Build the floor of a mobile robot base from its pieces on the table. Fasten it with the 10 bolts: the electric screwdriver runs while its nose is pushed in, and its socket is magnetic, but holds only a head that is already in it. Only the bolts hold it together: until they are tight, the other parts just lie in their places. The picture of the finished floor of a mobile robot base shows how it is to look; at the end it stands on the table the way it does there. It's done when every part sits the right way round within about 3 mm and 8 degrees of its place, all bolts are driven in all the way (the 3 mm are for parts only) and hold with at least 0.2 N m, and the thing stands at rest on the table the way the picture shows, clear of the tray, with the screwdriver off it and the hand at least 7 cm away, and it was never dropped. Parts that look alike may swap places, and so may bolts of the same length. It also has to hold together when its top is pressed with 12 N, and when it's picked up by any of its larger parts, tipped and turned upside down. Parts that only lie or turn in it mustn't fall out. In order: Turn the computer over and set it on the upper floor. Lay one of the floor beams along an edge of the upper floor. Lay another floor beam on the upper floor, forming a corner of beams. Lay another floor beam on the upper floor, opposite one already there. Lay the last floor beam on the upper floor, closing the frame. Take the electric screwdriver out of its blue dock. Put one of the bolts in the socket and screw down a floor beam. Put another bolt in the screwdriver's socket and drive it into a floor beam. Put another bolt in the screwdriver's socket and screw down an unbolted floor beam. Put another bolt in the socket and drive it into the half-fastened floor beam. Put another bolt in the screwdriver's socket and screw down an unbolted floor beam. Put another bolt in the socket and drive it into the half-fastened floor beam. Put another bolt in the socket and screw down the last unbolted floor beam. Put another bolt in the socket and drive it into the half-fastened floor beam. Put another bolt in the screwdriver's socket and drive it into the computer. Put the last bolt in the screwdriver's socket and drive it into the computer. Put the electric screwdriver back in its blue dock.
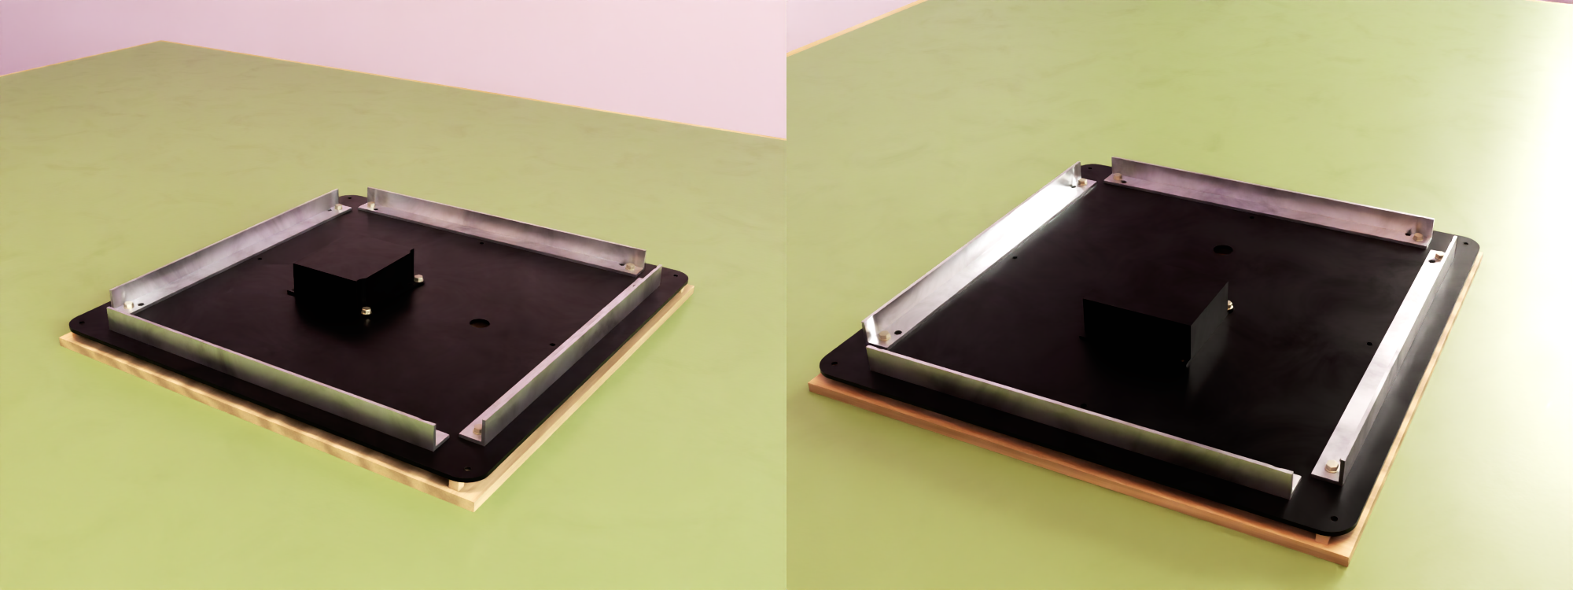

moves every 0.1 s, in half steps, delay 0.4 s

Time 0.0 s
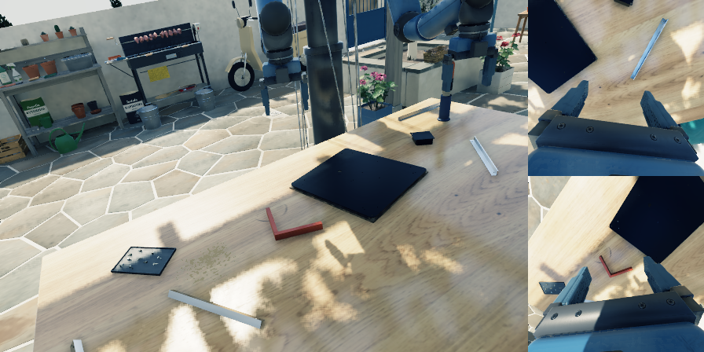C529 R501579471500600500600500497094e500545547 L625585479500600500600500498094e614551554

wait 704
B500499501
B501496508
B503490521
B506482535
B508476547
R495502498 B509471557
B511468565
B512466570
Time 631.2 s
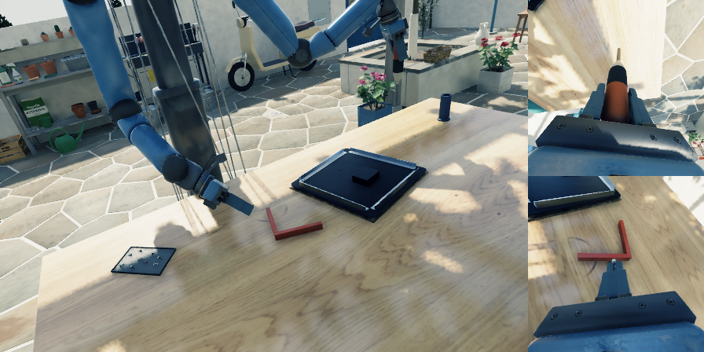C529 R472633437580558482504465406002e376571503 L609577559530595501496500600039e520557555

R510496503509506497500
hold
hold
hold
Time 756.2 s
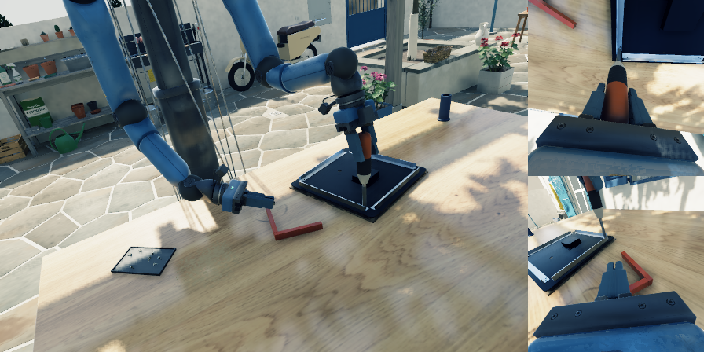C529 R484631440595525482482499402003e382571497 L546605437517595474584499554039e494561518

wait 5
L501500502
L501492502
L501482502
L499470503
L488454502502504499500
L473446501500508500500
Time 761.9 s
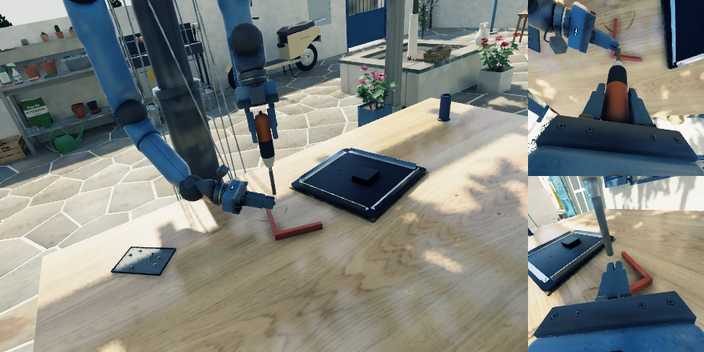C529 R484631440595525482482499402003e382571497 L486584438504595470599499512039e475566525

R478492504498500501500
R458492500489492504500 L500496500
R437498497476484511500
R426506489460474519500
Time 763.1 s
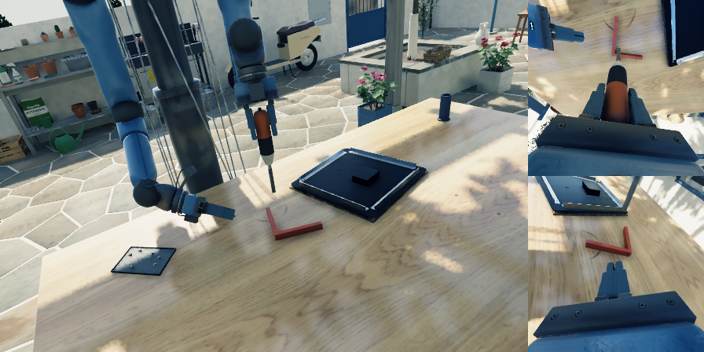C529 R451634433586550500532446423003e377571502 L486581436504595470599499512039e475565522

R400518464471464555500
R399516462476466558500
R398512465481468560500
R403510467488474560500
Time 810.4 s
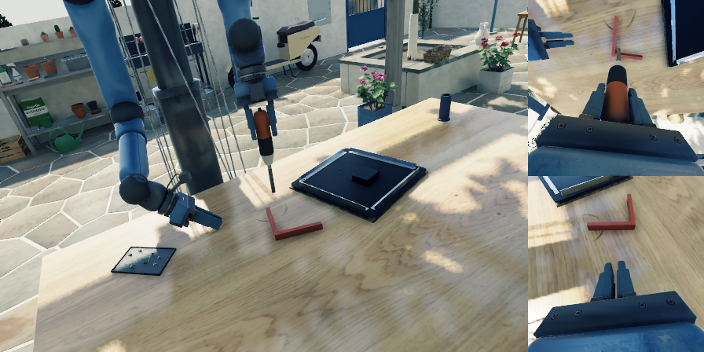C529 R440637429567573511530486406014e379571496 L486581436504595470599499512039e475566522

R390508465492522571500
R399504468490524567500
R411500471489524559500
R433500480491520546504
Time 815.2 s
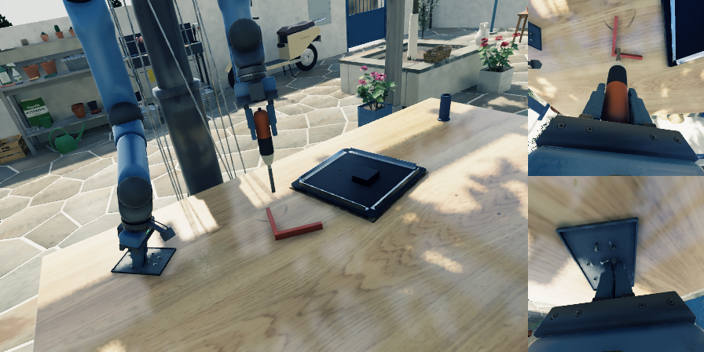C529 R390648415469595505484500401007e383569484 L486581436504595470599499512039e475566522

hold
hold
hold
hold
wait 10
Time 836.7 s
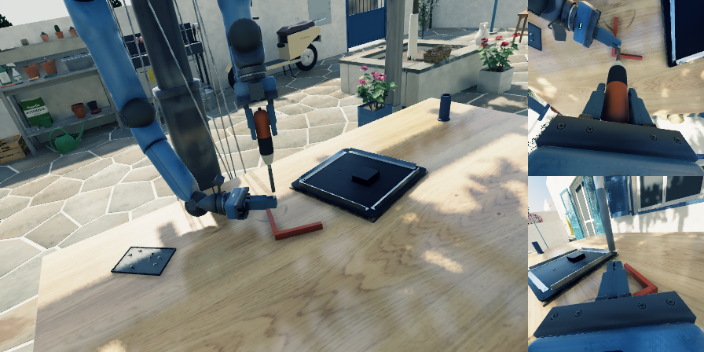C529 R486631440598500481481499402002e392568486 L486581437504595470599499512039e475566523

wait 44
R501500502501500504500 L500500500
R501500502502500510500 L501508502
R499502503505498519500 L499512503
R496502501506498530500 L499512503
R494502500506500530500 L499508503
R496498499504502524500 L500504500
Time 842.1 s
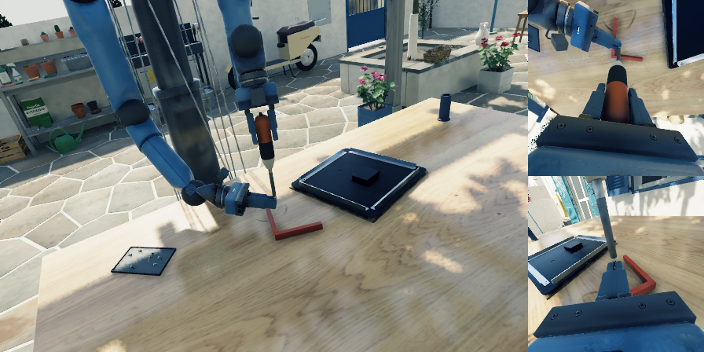C529 R485632440596521483482500402002e384570495 L486584437504595470599499512039e475566524

hold
hold
hold
hold
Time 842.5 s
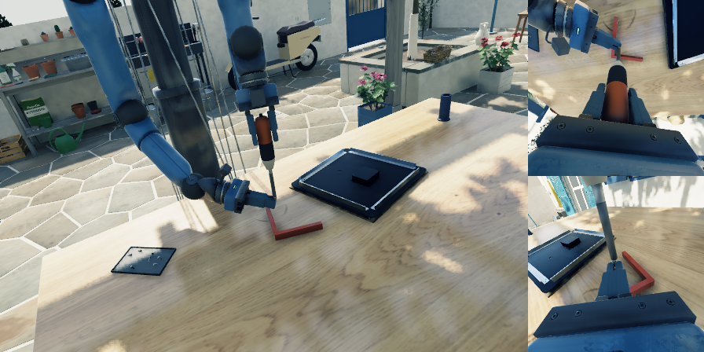C529 R485631440595527482482500402002e382571496 L486585437504595470599499512039e475566524

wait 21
L501498502
R500500500498500501500 L501502504
L499504504
L499502503
L498502501
L498502501
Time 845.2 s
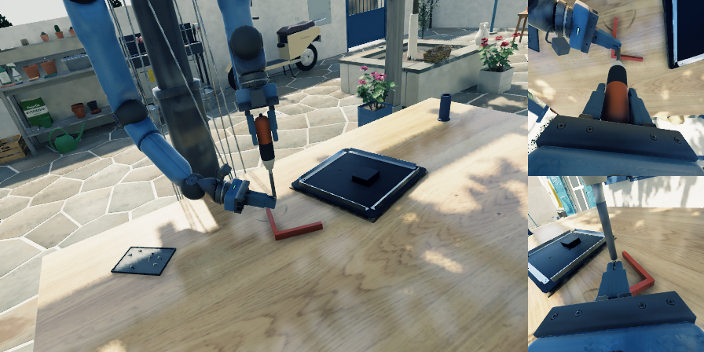C529 R485631440595527482482500402002e382571496 L486585437504595470599499512039e475566525

L500504500
R500496500498500494500 L500506500
R502494499498500488500 L501506502
R502494499498500482500
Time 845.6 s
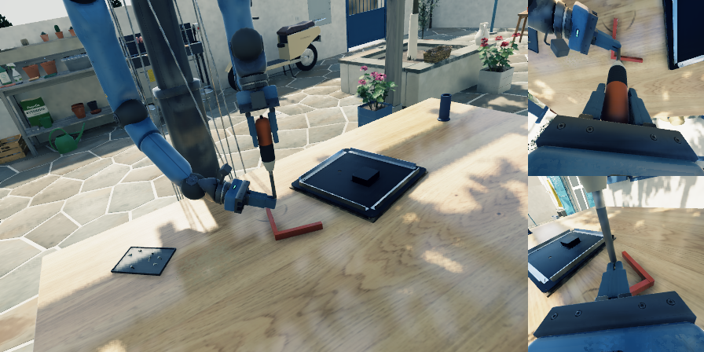C529 R485632440595527482482499402002e382571496 L486586437504595470599499512039e475567525

R504492499496500478500 L501504502
R504492499494500477500
R502494499494500477500
R503496501497500480500
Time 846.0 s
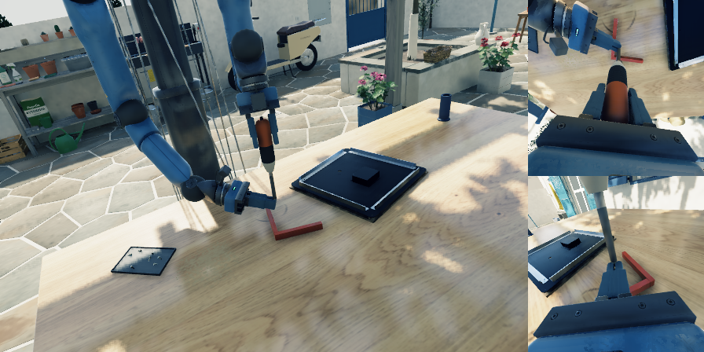C529 R485632440596522482481500402002e384570494 L486587437504595470599499512039e475567526

R500496500496500484500
hold
L503504501
hold
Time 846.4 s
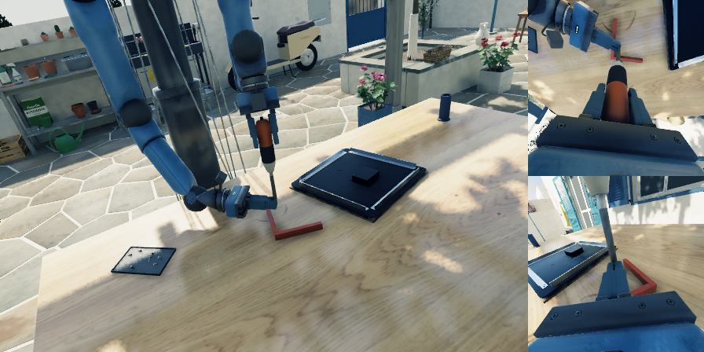C529 R486632440598505481481499402002e391569488 L486587437504595470599499512039e475567526

L499500504
L499496504
L499496503
hold
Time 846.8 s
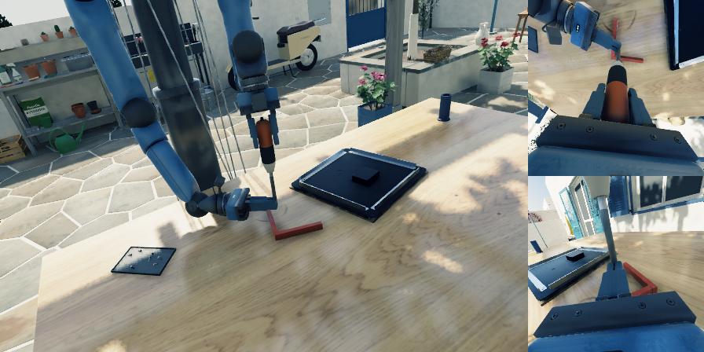C529 R486632439598501481481499402002e393568485 L486587437504595470599500512039e475567526

hold
hold
hold
hold
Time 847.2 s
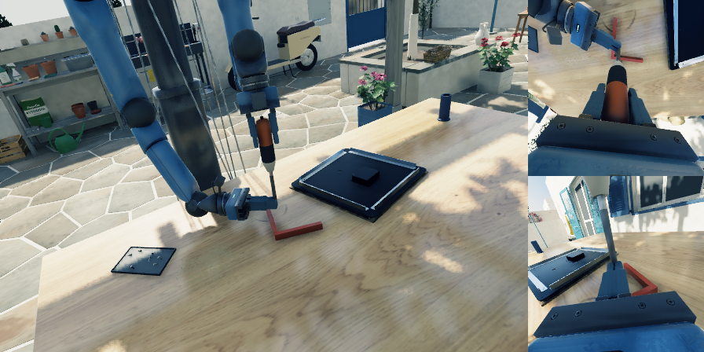C529 R486631439598500481481499402002e393568485 L486587437504595470599499512039e475567526

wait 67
R500498500500500500507
hold
hold
R501498502499500498500
hold
R492498501 L501490502
R478498504 L503480501
R458496502490494502500 L523480500500496500500
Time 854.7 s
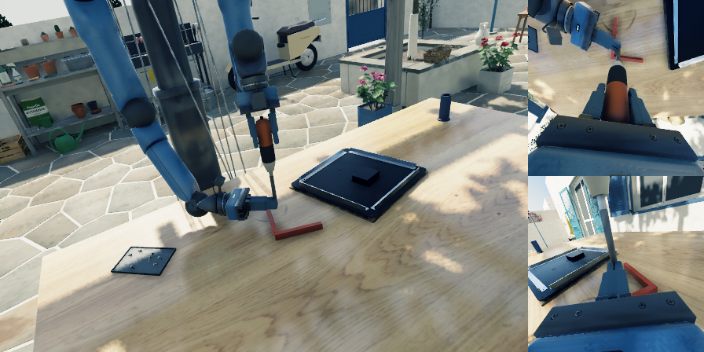C529 R486631439598501481481499402007e393568486 L486587437504595469599499512039e475567526

R438494499477484506500 L551488501499490498500
R427490492462472512500 L572500499500484500500
R422488484449462516500 L584508497500482500500
R413490478442458521500 L591510499500480500500
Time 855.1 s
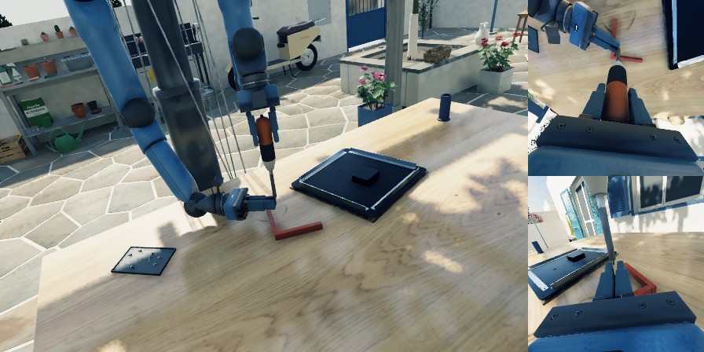C529 R483631440598500482482498402007e389569488 L487585437504595470599499512039e476566525

R406496476439456526500 L595508498499480498500
R405504477439456533500 L596508499499480498500
R404508475441458538500 L596510501500478500500
R403512473445460543500 L596510501500478500500
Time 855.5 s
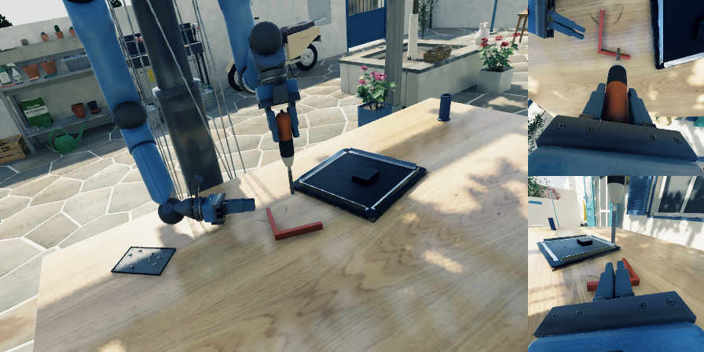C529 R466629437600508504506466406007e383570488 L504586437508595471597499524039e481565523

R400516470447464549500 L594508502499480498500
R397520467451466554500 L594506500499480498500
R394524466456470561500 L595506498500480500500
R393526462460476566500 L582512496500482500500
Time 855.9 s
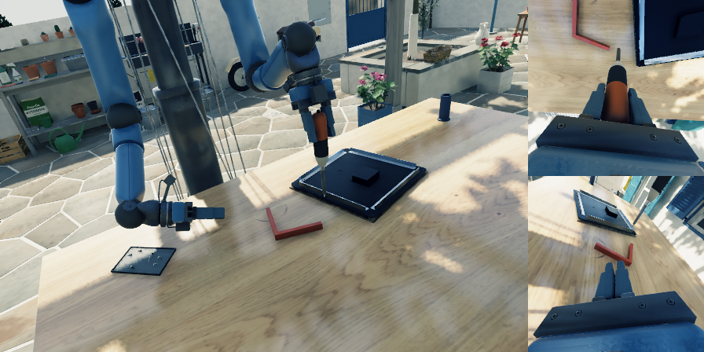C529 R447630432591535523541438433007e380570487 L523588437512595472593499538039e486564520

R394526460463480569500 L561524497499486498500
R400526459469486567500 L536526500499492498500
R410528462476492562500 L515520501
R428522473482496549500 L503512501
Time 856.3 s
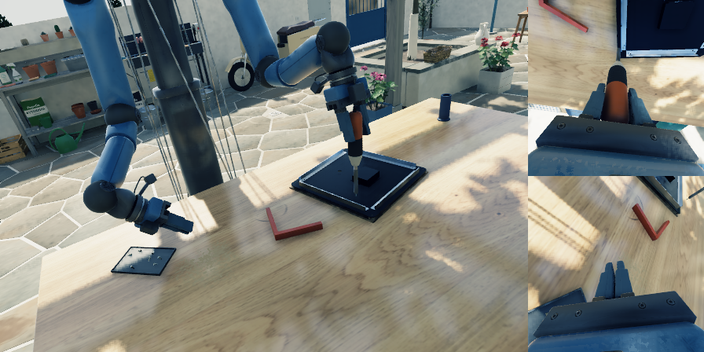C529 R421635424556580521582449474007e379570490 L546591437516595475585499553039e497559515

R455512482488496532500
R478506491494498519500
hold
hold
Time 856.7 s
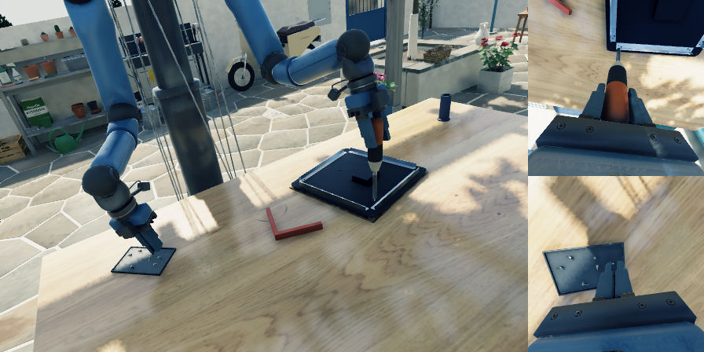C529 R400641415512599505599489489007e379570491 L554597437518595476582499557039e498558515

R500498500
hold
hold
hold
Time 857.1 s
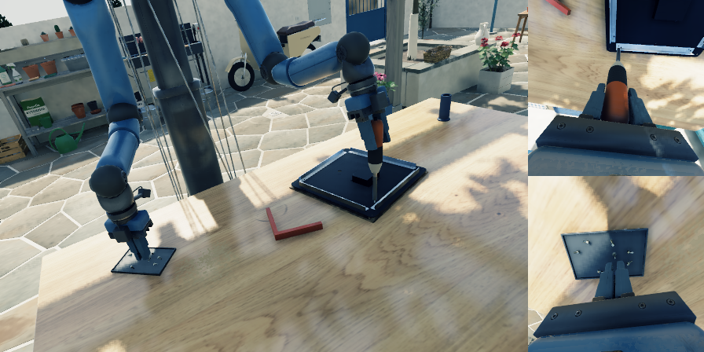C529 R395642414500600501600500490007e380570491 L554598437518595476582499557039e498558515

hold
hold
hold
hold
L498496501
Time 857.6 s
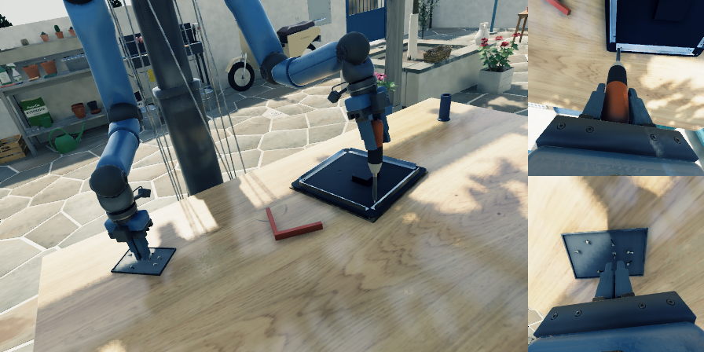C529 R395642414500600501600500490007e380570491 L553598437518595476582499557039e498558515

hold
hold
hold
hold
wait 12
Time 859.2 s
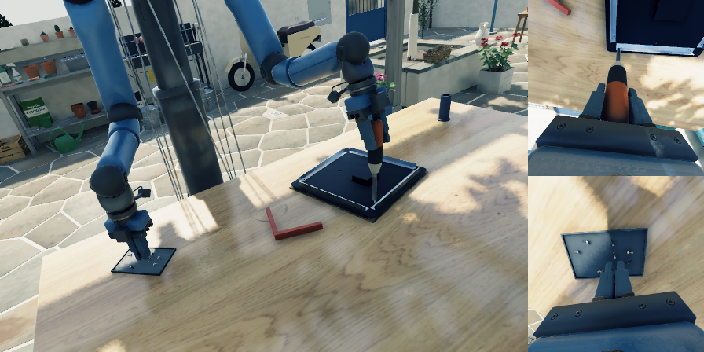C529 R395642414500600501600500490007e380570491 L553598437518595476582499557039e498558515

hold
hold
hold
hold
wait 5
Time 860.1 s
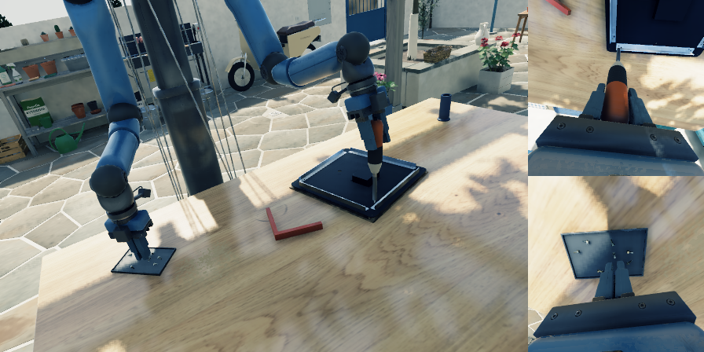C529 R395642414500600501600500490007e380570491 L553598437518595476582499557039e498558515

hold
hold
hold
hold
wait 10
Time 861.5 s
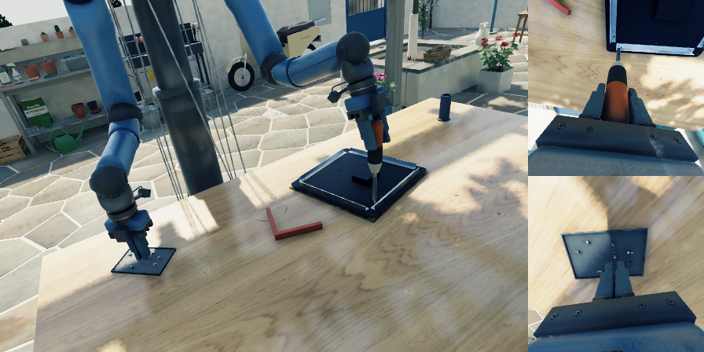C529 R395642414500600501600500490007e380570491 L553598437518595476582499557039e498558515

hold
hold
hold
hold
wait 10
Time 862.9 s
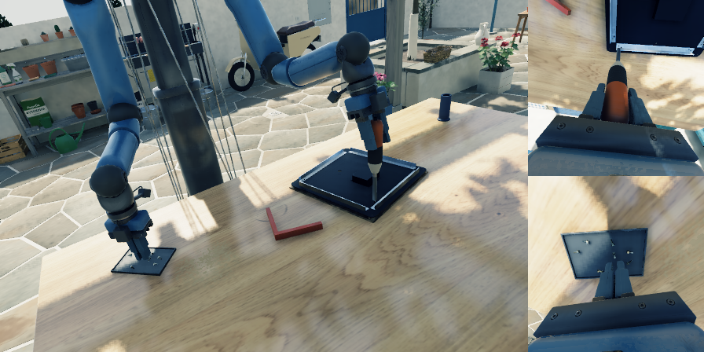C529 R395642414500600501600500490007e380570491 L553598437518595476582499557039e498558515

hold
hold
hold
hold
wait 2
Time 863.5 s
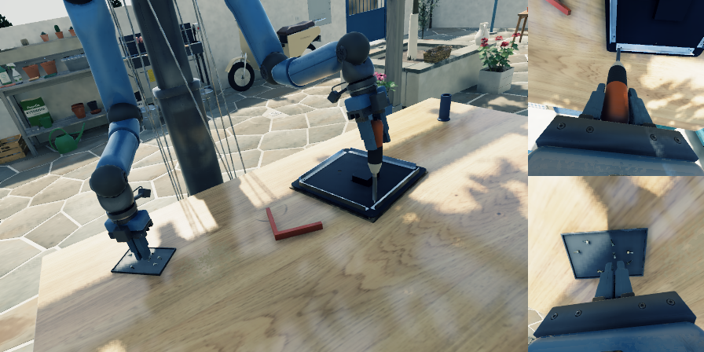C529 R395642414500600501600500490007e380570491 L553598437518595476582499557039e498558515

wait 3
R499504503 L499498503
R499514503498500501500 L497502503
R499522504 L497506503
R499522504 L499508503
R499518503 L499508503
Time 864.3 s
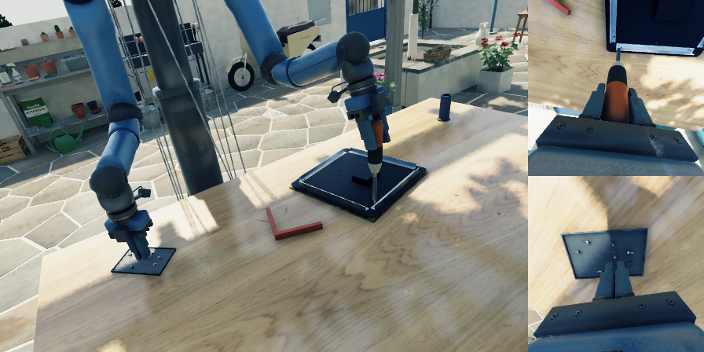C529 R395643414500600501600500490007e380570491 L553598437518595476582499557039e498559515

R498516501 L498506501
R498512501 L500504500
hold
hold
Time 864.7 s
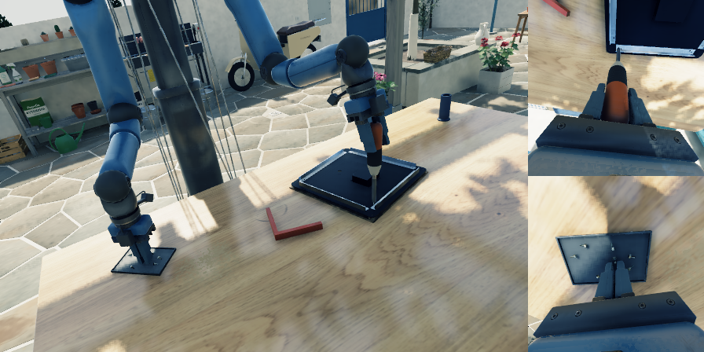C529 R395647414500600500600501490007e380570491 L553600437518595476582499557039e498559516

R498500501500500500497
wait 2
R500500500500500500507
R501500502500500500497
hold
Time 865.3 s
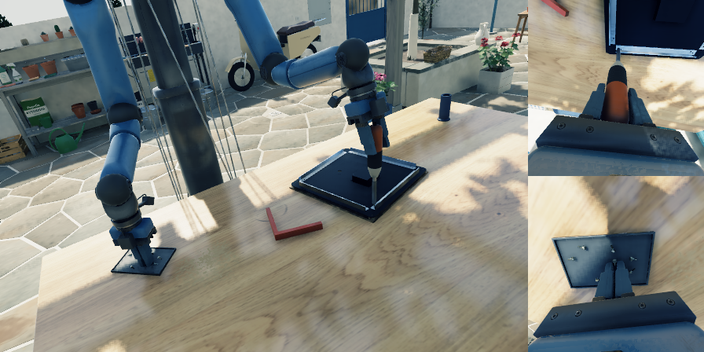C529 R395649414500600500600500490007e380570490 L553601437518595476582499557039e498559516

hold
R498500501500500500507
hold
hold
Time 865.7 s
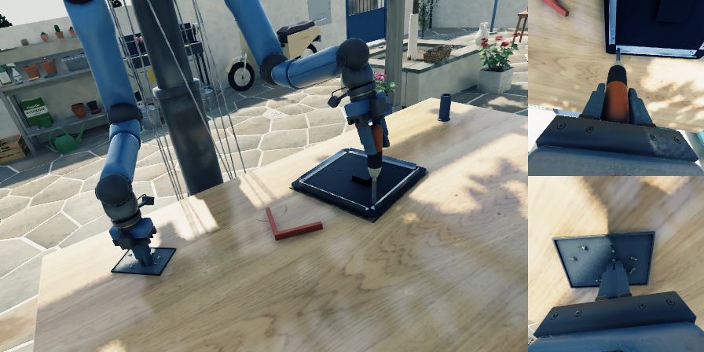C529 R395649414500600500600500490002e380570490 L553601437518595476582499557039e498559516

hold
hold
hold
hold
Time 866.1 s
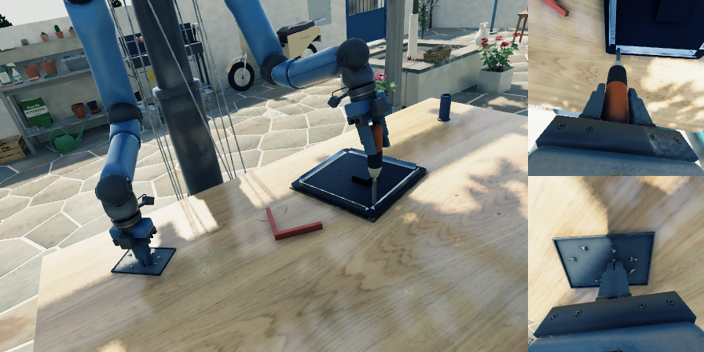C529 R395649414500600500600500490002e380570490 L553601437518595476582499557039e498559516

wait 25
R500498500
R500488500
R507476502501502496500 L500498500
R533468509502506482500
R563468520503510467500 L498498501
R587478528506514451500
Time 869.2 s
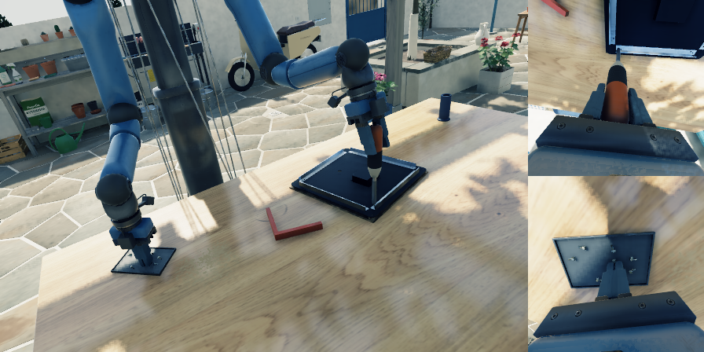C529 R395648414500600500600501490002e380570490 L553601437518595476582499557039e498559516

R603486533510518439500 L496498501
R612486532515524435500 L498498501
R613484531522528437500 L500498500
R613482531528532441500 L502498499
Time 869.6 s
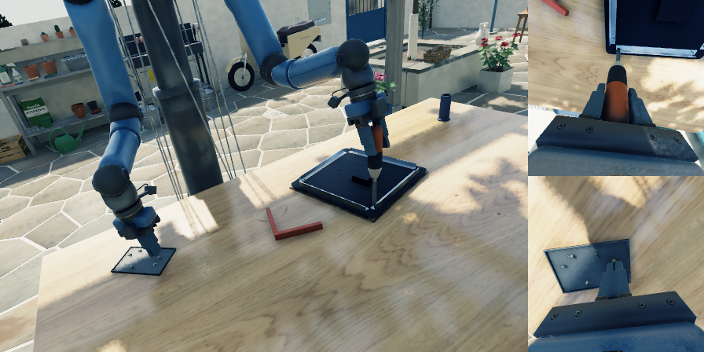C529 R408642418523597502596478483002e379571494 L553601437518595476582499557039e498559516

R610480533533534445500 L503498501
R607480531539536448500 L501498504
R606480530542540451500 L498496505
R602482529548542455500
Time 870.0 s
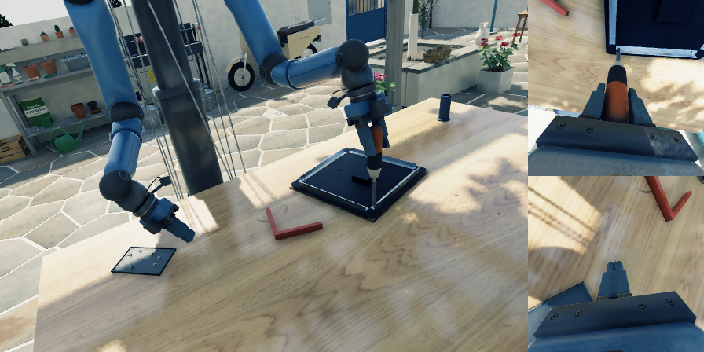C529 R433639425564576506571443458002e378571497 L553602437518595476582499557039e498559516

R598486529553544459500 L496498501
R597486527558544466500 L496498499
R594486525559542470500 L497498497
R584488521557540475500
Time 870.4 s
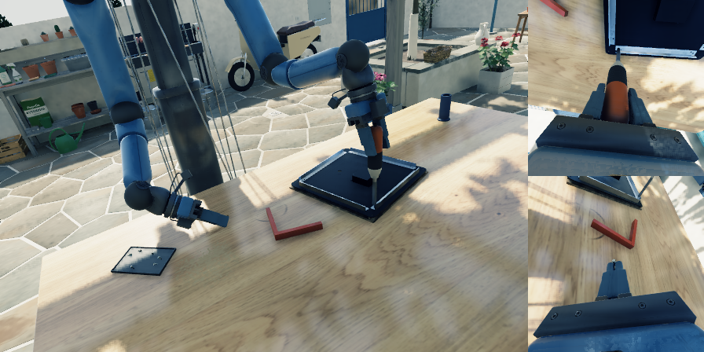C529 R457635432588546503532444424002e379571497 L553602437518595476582499557039e497559516

R570492517551534482500 L502498499
R548496515536524487500 L503498501
R529500509521514493500 L503500501
R512500504509506497500 L501500502
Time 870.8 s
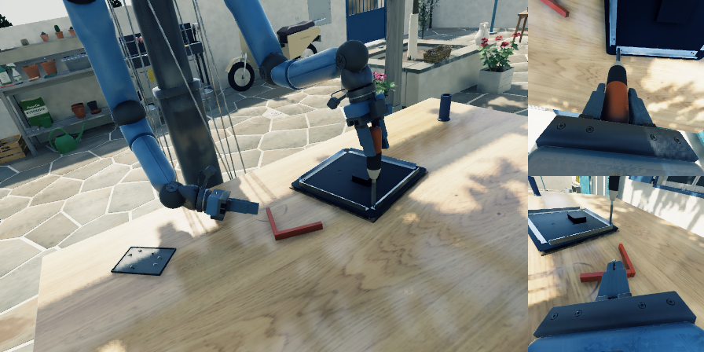C529 R477632437596527489494480402002e381571497 L553602437518595476582499557039e497559516

L499502503
hold
hold
hold
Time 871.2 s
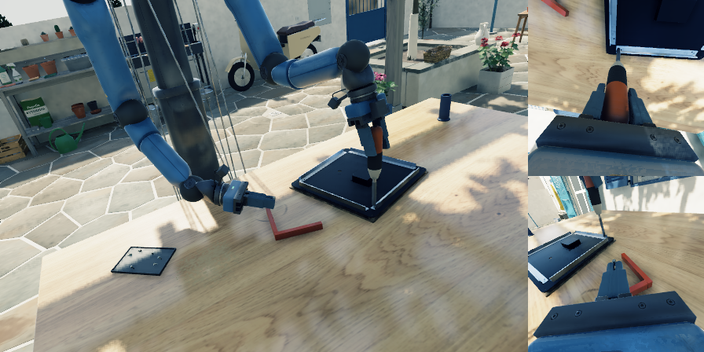C529 R485631439596523482482499402002e382571496 L553602437518595475582499557039e498559516

hold
hold
hold
hold
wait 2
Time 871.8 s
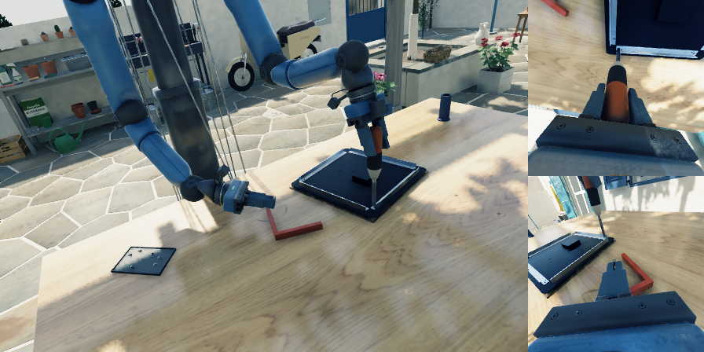C529 R485631439595523482481499402002e382571496 L553602437518595475582499557039e497559516

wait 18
L500498500
L500494500
L500492500
L502490499
L500490500
hold
hold
hold
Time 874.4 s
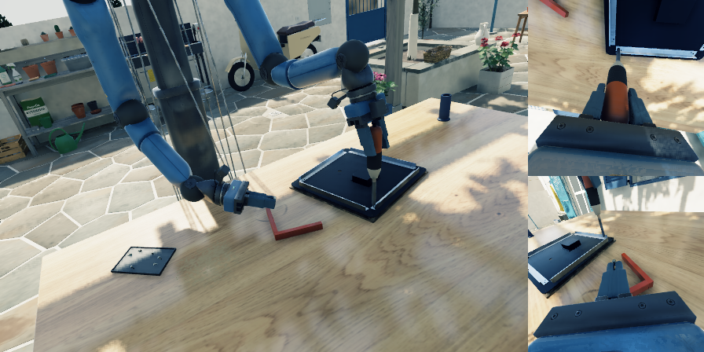C529 R485631439595524482481499402002e382571496 L553602437518595476582499557039e498559516

hold
hold
hold
hold
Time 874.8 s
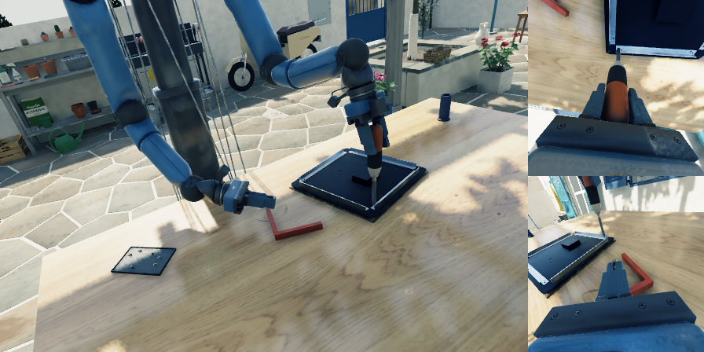C529 R485631439595524482481499402002e382571496 L553601437518595476582499557039e498559516

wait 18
L498498501
L498500501
hold
L500498500
L500498500
L501498502
L501498502
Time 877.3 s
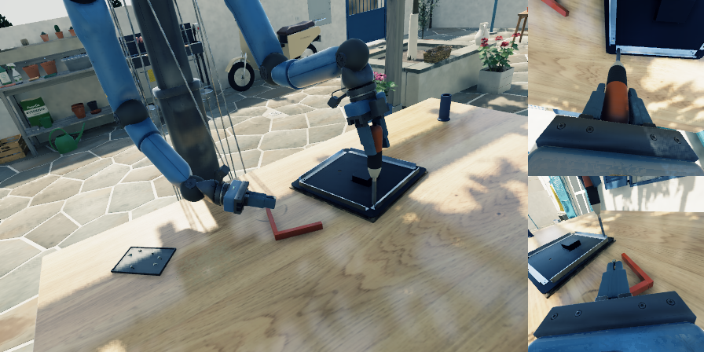C529 R485631439595523482481499402002e382571496 L553601437518595476582499557039e497559516

hold
L499496503
L497496503
L496498501
